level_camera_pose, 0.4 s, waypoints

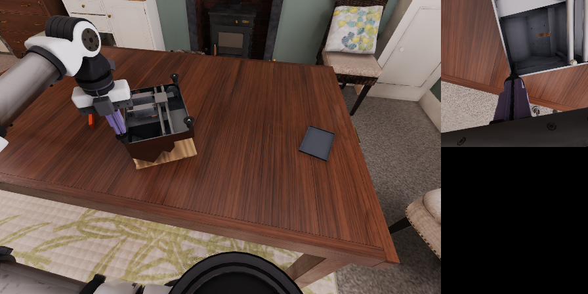R -265 367 397, 0 100 0, 95 0 32, 2. Base. Head 11 48. Camera 538, 0 74 67, 100 0 0
R434592349500600500595500532002 B500500500 E500500

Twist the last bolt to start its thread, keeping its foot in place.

R434591348500600500595500532042
